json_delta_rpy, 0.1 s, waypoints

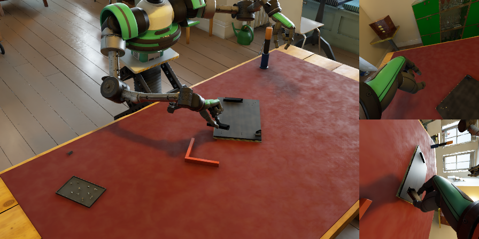R 586 -102 836, 50 30 -81, -48 88 3, 5, tips 15 32 125, 16 60 126, 7 44 65, -10 43 57, -21 41 52. L 592 265 1071, 18 -29 -94, -93 -37 -6, 11, tips 15 -29 125, 15 -65 126, 6 -44 74, -10 -40 67, -21 -39 60. Base. Camera 1410 -1023 1720, -62 54 -58, 66 75 0

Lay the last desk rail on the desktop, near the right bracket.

{"right": {"position": {"x": 26.5, "y": 46.9, "z": -10.5}, "rotation": {"roll": 0.0, "pitch": 0.0, "yaw": 8.5}, "grip": 0.00, "thumb": {"thumb_x": 0.6, "thumb_y": 8.9, "thumb_z": -2.2}, "index": {"index_x": 1.5, "index_y": -8.6, "index_z": -3.2}, "middle": {"middle_x": -0.1, "middle_y": 0.0, "middle_z": 0.7}, "ring": {"ring_x": -0.1, "ring_y": 0.2, "ring_z": -0.1}, "little": {"little_x": 0.4, "little_y": -0.4, "little_z": 0.4}}, "left": {"position": {"x": -0.1, "y": 0.1, "z": 0.0}, "rotation": {"roll": -0.1, "pitch": 0.0, "yaw": 0.0}, "thumb": {"thumb_x": 0.1, "thumb_y": 0.2, "thumb_z": 0.0}, "index": {"index_x": -0.9, "index_y": -0.2, "index_z": 0.0}, "middle": {"middle_x": -0.2, "middle_y": -0.2, "middle_z": -0.6}, "ring": {"ring_x": 0.0, "ring_y": -0.1, "ring_z": 0.0}, "little": {"little_x": -0.3, "little_y": -0.5, "little_z": -0.9}}, "base": {"forward": 0.0, "left": -0.2, "turn_left": 0.0}}
